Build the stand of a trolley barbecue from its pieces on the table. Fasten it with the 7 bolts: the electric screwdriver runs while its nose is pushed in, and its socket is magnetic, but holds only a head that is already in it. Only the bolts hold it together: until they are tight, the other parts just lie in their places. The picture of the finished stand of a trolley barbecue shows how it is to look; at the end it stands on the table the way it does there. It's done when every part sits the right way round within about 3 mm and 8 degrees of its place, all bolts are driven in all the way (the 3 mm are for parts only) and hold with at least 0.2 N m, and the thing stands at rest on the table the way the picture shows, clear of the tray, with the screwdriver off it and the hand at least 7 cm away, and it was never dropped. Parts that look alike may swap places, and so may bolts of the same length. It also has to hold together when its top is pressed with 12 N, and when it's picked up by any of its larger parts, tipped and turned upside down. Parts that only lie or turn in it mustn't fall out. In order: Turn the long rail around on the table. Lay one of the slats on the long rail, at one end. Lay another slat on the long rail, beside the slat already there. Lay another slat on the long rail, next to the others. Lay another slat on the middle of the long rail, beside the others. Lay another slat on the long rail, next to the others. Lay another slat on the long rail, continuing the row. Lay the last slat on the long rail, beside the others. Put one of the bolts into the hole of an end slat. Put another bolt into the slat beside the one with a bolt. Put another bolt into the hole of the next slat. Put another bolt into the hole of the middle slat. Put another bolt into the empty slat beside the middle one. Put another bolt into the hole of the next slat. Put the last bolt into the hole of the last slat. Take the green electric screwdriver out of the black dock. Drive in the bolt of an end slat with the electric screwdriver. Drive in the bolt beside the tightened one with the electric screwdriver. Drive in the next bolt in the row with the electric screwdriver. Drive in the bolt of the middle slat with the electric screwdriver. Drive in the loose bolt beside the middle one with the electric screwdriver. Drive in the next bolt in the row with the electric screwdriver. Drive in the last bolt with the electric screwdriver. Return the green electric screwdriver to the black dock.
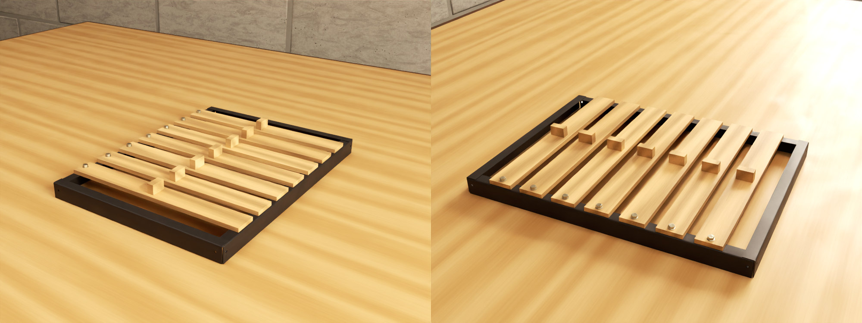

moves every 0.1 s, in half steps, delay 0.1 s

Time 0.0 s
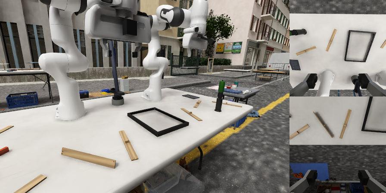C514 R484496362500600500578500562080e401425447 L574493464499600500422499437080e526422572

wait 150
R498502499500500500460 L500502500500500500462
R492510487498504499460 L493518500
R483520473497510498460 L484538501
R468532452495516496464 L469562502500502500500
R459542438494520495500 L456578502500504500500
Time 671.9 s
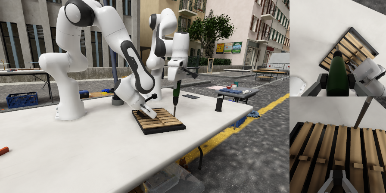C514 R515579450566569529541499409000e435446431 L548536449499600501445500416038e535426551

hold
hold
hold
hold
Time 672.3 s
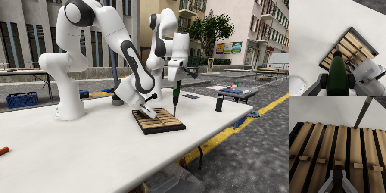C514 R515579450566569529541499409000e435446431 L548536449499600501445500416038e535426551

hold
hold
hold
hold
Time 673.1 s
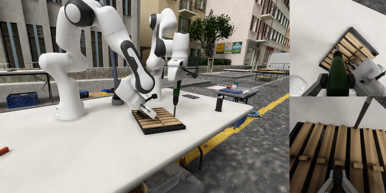C514 R515579450566569529541499409000e435446431 L548536449499600501445500417038e535426551

L499494502
L498478503
L493470520
L490468537
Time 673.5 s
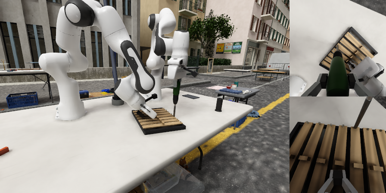C514 R515579450566569529541499409000e435446431 L548532451499600501445500417038e530425554

L491480543
L491494538
L494502525
hold
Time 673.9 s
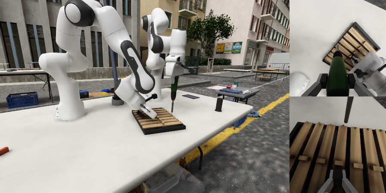C514 R515579450566569529541499409000e435446431 L546530458499600500445500417038e519424560

hold
hold
hold
L500498500
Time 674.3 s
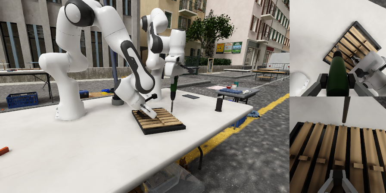C514 R515579450566569529541499409000e435446431 L546530459499600500445500417038e519424560

hold
hold
hold
hold
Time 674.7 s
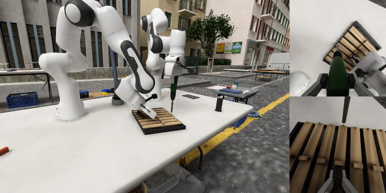C514 R515579450566569529541499409000e435446431 L546530459499600500445500417038e519424560

hold
hold
hold
hold
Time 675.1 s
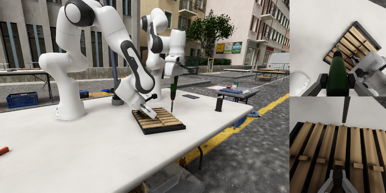C514 R515579450566569529541499409000e435446431 L546530459499600500445500417038e519424560

hold
hold
hold
hold
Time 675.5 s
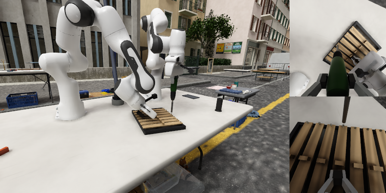C514 R515579450566569529541499409000e435446431 L546530459499600500445500417038e519424560

hold
hold
hold
hold
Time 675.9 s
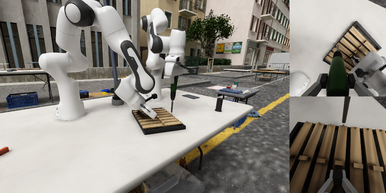C514 R515579450566569529541499409000e435446431 L546530459499600500445500417038e519424560

hold
hold
hold
hold
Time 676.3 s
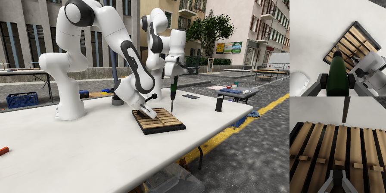C514 R515579450566569529541499409000e435446431 L546530459499600500445500417038e519424560

hold
hold
hold
hold
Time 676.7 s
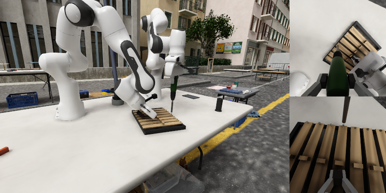C514 R515579450566569529541499409000e435446431 L546530459499600500445500417038e519424560

hold
hold
hold
hold
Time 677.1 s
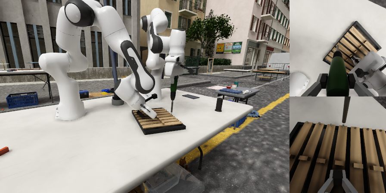C514 R515579450566569529541499409000e435446431 L546530459499600500445500417038e519424560

hold
hold
hold
hold
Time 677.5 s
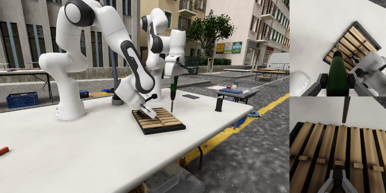C514 R515579450566569529541499409000e435446431 L546530459499600500445500417038e519424560

hold
hold
hold
L500502500
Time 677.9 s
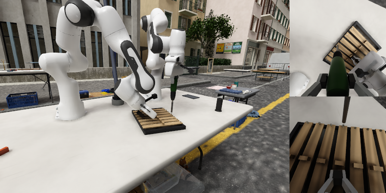C514 R515579450566569529541499409000e435446431 L546530459499600500445500417038e519424560

L498510499
L497514498
L498510499
L500504500
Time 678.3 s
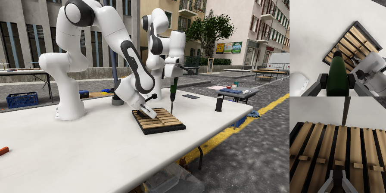C514 R515579450566569529541499409000e435446431 L546533458499600500445500416038e521424559

L502502501
L500504500
L497506500
L497508500
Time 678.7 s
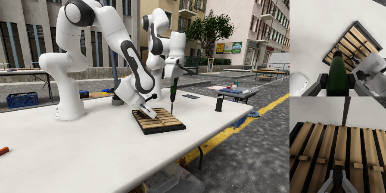C514 R515579450566569529541499409000e435446431 L546533458499600501445500416038e521424559

L497510500
L500510500
L500510500
L500510500
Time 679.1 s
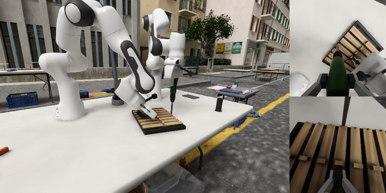C514 R515579450566569529541499409000e435446431 L546534458499600501445500417038e522424558

L500510500
L500510500
hold
hold
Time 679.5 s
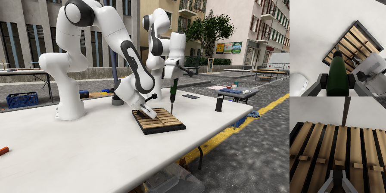C514 R515579450566569529541499409000e435446431 L546534458499600501445501416038e523424558

hold
hold
hold
hold
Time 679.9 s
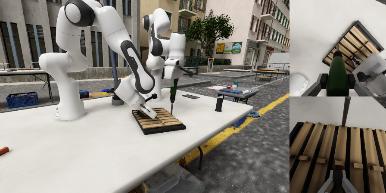C514 R515579450566569529541499409000e435446431 L546535458499600501445501416038e523424558

hold
L499508502
L499510502
hold
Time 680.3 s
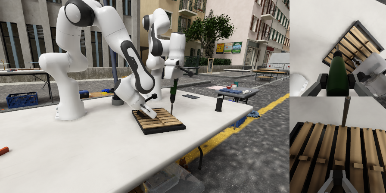C514 R515579450566569529541499409000e435446431 L546535458499600501445500416038e523424558

hold
hold
L499508502
hold
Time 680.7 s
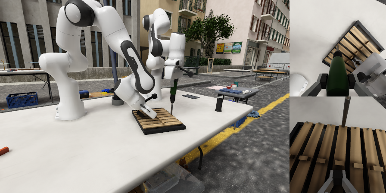C514 R515579450566569529541499409000e435446431 L546535458499600501445501416038e523424558

hold
L502508501
L502510501
hold
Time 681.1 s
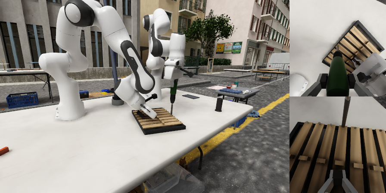C514 R515579450566569529541499409000e435446431 L546535458499600501445500416038e523424557

L499508502
hold
L499510502
hold
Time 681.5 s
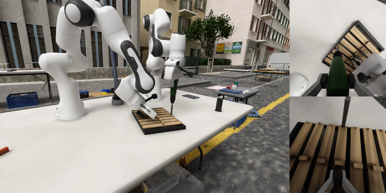C514 R515579450566569529541499409000e435446431 L546535458499600501445500416038e523424557

hold
hold
hold
hold
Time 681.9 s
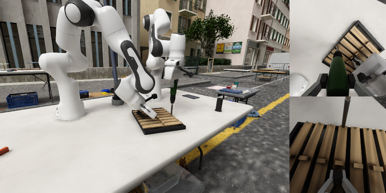C514 R515579450566569529541499409000e435446431 L546536458499600501445500416038e524424557

hold
hold
L499510502
hold
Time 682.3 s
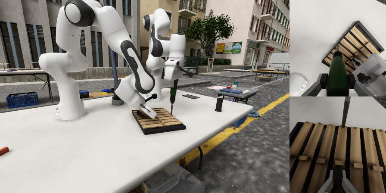C514 R515579450566569529541499409000e435446431 L546536458499600501445500416038e524424557

hold
hold
hold
hold
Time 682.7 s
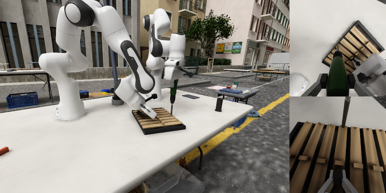C514 R515579450566569529541499409000e435446431 L546536458499600501445500416038e524424557

hold
hold
hold
hold
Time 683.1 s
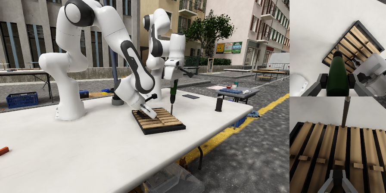C514 R515579450566569529541499409000e435446431 L546536458499600501445500416038e524424557

hold
hold
hold
hold
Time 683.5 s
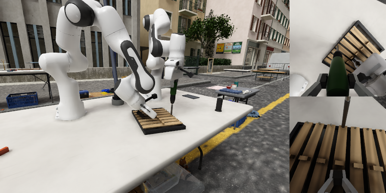C514 R515579450566569529541499409000e435446431 L546536458499600501445500416038e524424557

hold
hold
hold
hold
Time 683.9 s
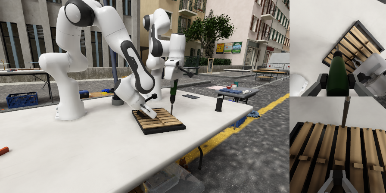C514 R515579450566569529541499409000e435446431 L546536458499600501445500416038e524424557

hold
hold
hold
hold
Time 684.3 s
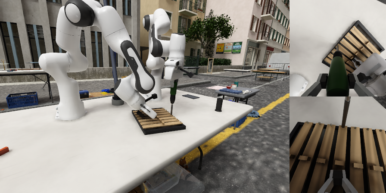C514 R515579450566569529541499409000e435446431 L546536458499600501445500416038e524424557

hold
hold
hold
L499504502
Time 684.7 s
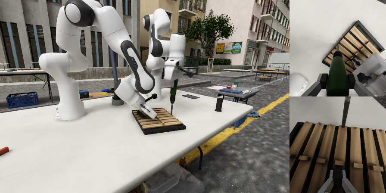C514 R515579450566569529541499409000e435446431 L546536458499600501445500416038e524424557

L499488502
L496472509e457500518
L488468526
L484472538500500497500
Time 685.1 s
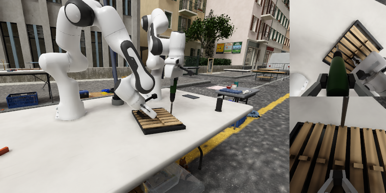C514 R515579450566569529541499409000e435446431 L545531461499600500445500417038e516424561

L485488541
L488500533
hold
L499498504
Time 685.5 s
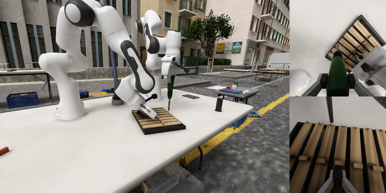C514 R515579450566569529541499409000e435446431 L542530467500600500445500416038e508424567

L500498500500500500500
hold
hold
hold
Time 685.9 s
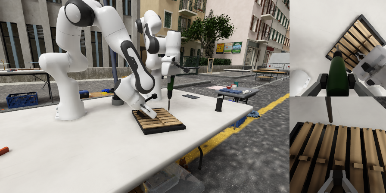C514 R515579450566569529541499409000e435446431 L542530467500600500445500416038e508425567

hold
hold
hold
hold
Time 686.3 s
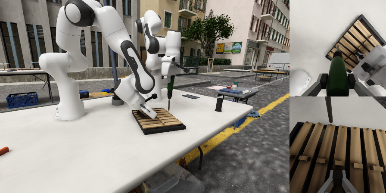C514 R515579450566569529541499409000e435446431 L542530467500600500445500416038e508425567

hold
hold
hold
hold
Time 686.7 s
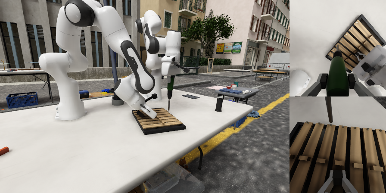C514 R515579450566569529541499409000e435446431 L542530467500600500445500416038e508424567

hold
hold
hold
hold
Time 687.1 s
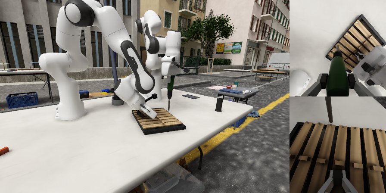C514 R515579450566569529541499409000e435446431 L542530467500600500445500416038e508424567

hold
hold
hold
hold
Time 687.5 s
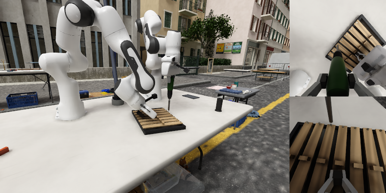C514 R515579450566569529541499409000e435446431 L542530467500600500445500416038e508424567

hold
hold
hold
hold
